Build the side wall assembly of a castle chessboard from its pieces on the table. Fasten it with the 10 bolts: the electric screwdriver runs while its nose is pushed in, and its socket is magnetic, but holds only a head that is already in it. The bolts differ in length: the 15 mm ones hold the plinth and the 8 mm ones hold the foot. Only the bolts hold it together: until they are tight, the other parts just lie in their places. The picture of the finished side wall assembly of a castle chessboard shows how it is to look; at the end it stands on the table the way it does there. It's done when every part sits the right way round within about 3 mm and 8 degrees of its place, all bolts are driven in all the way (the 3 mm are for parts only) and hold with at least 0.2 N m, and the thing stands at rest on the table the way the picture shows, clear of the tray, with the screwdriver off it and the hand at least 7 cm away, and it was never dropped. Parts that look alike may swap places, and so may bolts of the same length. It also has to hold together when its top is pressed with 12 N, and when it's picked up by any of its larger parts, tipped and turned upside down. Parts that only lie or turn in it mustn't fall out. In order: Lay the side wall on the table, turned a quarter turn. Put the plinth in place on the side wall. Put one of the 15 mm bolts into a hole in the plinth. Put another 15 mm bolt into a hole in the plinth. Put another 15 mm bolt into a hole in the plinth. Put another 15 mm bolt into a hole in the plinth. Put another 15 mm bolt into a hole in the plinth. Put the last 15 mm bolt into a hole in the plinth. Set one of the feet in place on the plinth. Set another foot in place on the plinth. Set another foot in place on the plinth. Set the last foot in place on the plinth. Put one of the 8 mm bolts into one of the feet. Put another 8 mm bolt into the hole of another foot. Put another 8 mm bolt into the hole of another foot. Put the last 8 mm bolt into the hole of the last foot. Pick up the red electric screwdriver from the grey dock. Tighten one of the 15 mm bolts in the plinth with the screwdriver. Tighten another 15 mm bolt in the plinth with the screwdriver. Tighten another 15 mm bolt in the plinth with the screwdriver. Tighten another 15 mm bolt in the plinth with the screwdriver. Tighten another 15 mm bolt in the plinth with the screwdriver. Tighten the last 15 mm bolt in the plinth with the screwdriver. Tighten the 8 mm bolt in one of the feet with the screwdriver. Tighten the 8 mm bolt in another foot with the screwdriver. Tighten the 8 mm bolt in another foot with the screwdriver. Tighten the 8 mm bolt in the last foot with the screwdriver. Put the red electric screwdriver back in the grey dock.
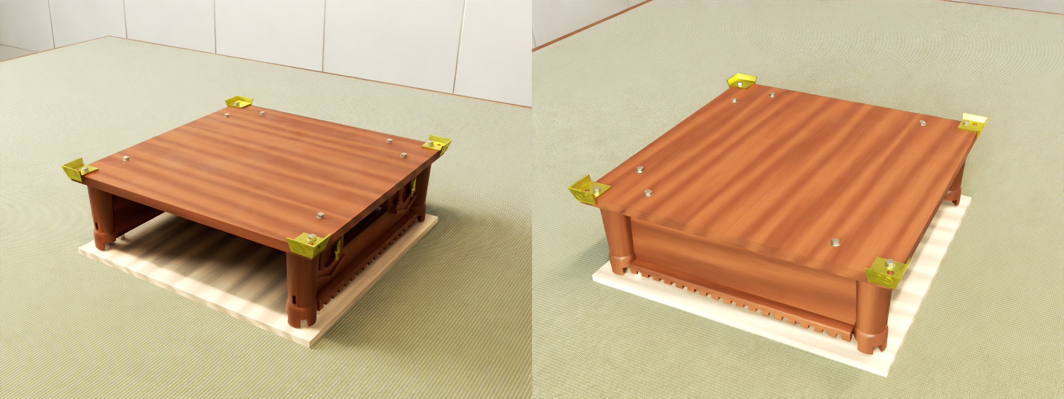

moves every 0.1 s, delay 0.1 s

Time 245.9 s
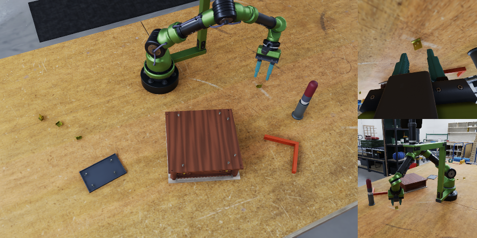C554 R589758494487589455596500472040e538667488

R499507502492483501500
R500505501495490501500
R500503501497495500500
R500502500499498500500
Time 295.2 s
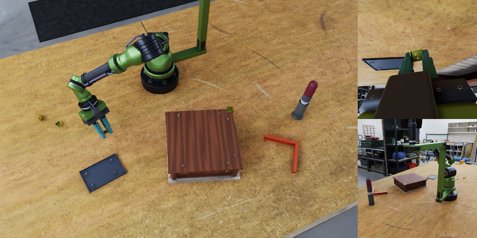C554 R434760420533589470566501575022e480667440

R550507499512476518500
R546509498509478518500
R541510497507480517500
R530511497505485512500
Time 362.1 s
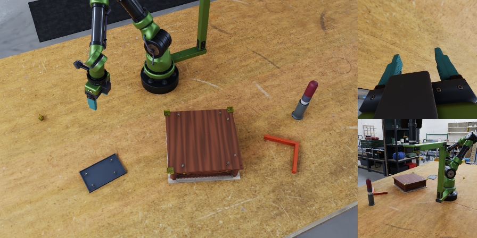C554 R420739445482598507466500406070e437650512

R445508504500474505500e484514512
R445508504500474505500
R445508504500474505500
R446508503499474506500
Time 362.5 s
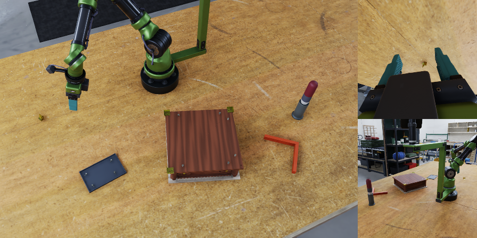C554 R397742447475597499504500400070e430656516

R447509503498475505500
R449512503498476505500
R453515502498477505500
R462516501499481504500
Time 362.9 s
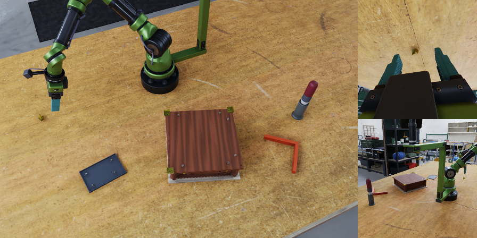C554 R375747448471595488540500408070e423665521

R472515500499486503500
R482511499499491502500
R491507500499496501500
hold
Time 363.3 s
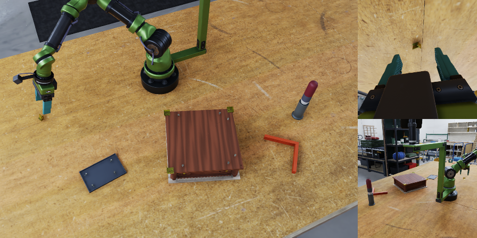C554 R364753448472594481557501418070e416674523

hold
R500500499500500500500
hold
R500500500
hold
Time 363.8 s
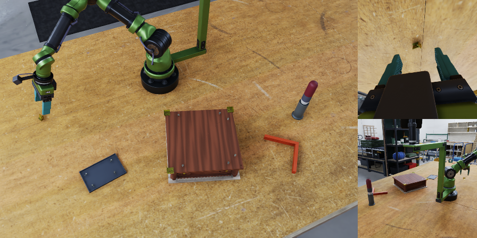C554 R363753448471594481557500418070e416675523

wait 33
R500500500500500500470
R499498501500501500500
R499495502499503500500
R497489506497509499500e504498506
R496482510496515498500
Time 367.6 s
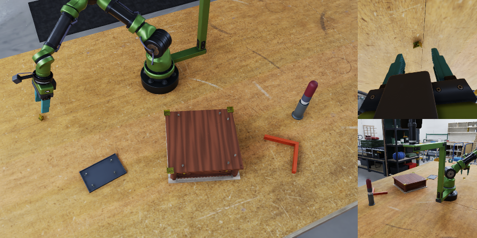C554 R363752449471594481555500417050e416674523

R494475516495522498500
R494468519493527497500
R494465521491531497500
R496463522490532497500
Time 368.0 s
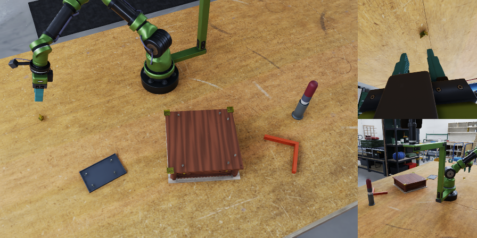C554 R361742455469593482527491404040e421669527

R498463520490532497500
R499463518490533497500
R501465515490533497500e519485503
R504466514489532497500
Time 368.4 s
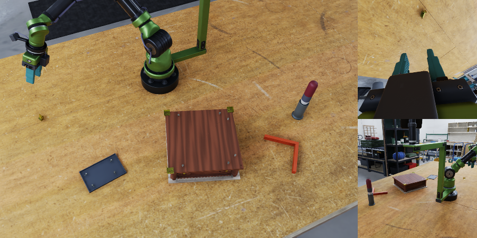C554 R360726464464592485478476406040e431662530

R506467512489532498500
R507469511488532498500
R508470509488532498500
R508471507488532497500
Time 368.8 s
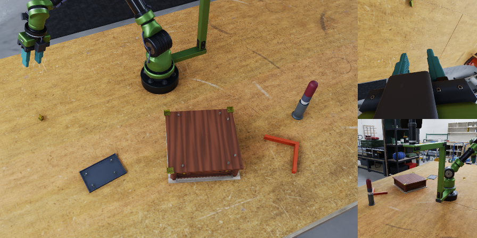C554 R362711469461591487437463432040e440655531

R508473504487532497500
R508474501487531498500
R509476499487531498500
R510479498487532498500
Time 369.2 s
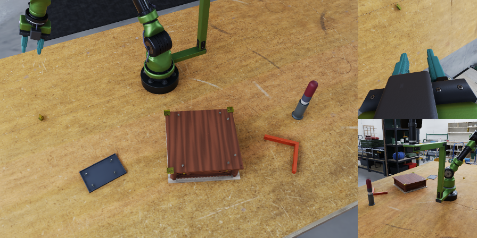C554 R366699471458590489413457477040e449649528

R510481495487532498500
R510482493486531498500e513492488
R510485491486531498500
R509488490486532497500
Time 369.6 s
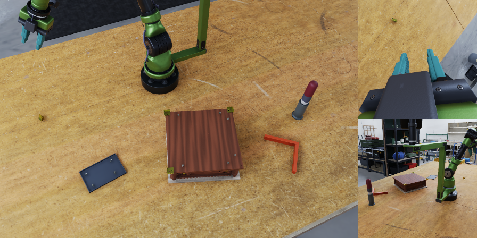C554 R370690469456589491413460529040e456644522

R509491486486531497500
R508494485486531497500
R506497484486531497500
R505500483486531497500
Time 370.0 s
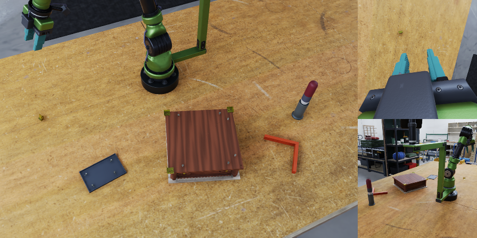C554 R374686464456589493436474572040e461641514

R503503482486532497500
R501506481486532497500
R500509481486531497500
R498513482487531496500
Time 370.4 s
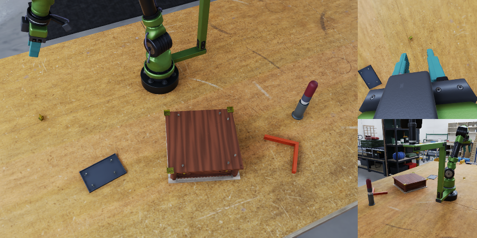C554 R376687456457590495477495597040e461640507

R496517482487532496500
R495520482487532496500
R494523484487532496500
R493526485487532495500
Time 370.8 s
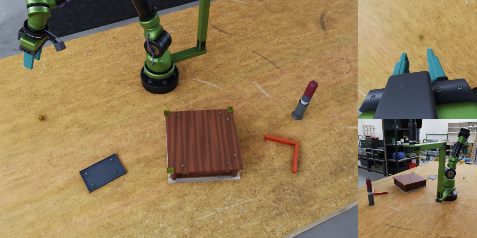C554 R374694448461592496524514596040e452642505

R492530487487532495500
R492531489488531495500e473513498
R494522493492521497500
hold
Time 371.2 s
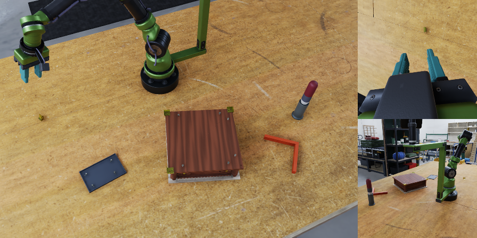C554 R371707442466594497566526570040e441647502

hold
R500500500500500500500
hold
hold
R498507499498506498500
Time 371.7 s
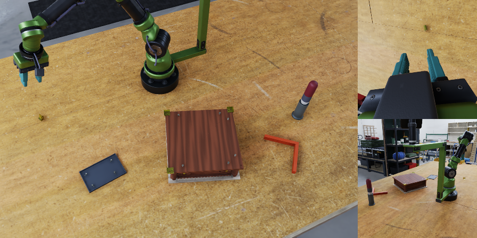C554 R370709441467594497571527564040e439648502

R493522496493519496500e478514502
R488535494490528495500e466523505
R487540495490532494500
R488541497490532493500e470526503
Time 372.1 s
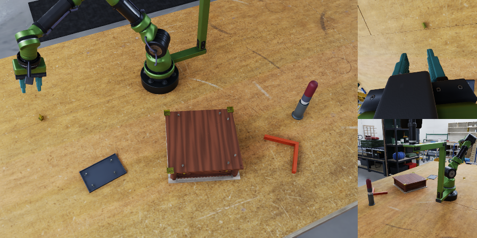C554 R367720440472596496589528537040e431654503

R488541500490532493500
R488542503490533493500e475527506
R489543504491533493500e476529508
R489543506491532493500
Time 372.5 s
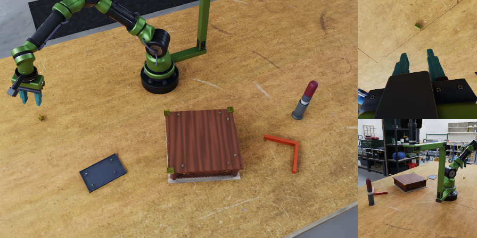C554 R361738440480598494597519487040e419665504

R490543506492531493500
R491539507493528493500
R494532507494523494500
R497523507496516496500
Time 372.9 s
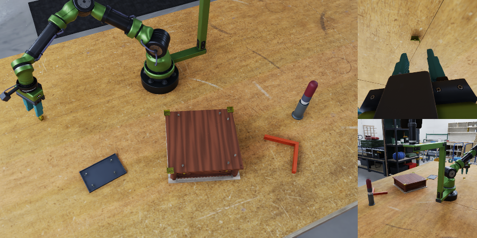C554 R357756443488599490583505445040e411676506

R499514504498509498500
R499507502499505499500
hold
hold
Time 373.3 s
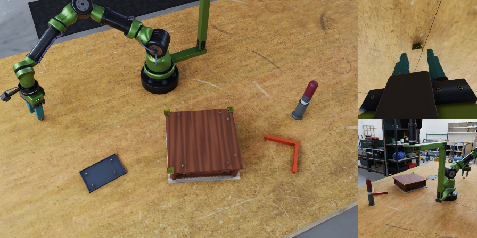C554 R357761444489599488575500434040e410680508

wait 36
R500500500500500500494
R500501499
R500503499
R499507499500499500504
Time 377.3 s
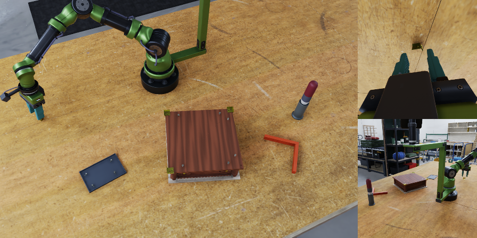C554 R357761444489599488575500434039e409680508

R499510499
R499510498
R499509498
R499507499
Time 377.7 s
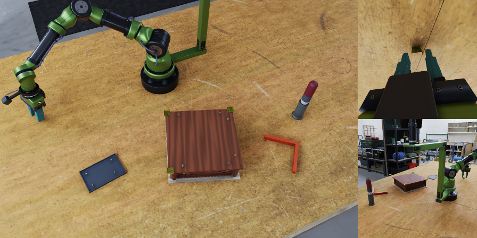C554 R356765443489599488576500435034e408682507

R500505499
R500504499
R500504499
hold
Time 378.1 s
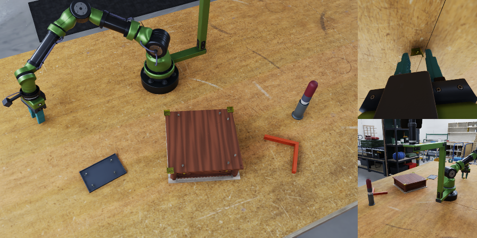C554 R356768443490599488576500435034e408683506

R500501500
R500501500500500500466
hold
hold
hold
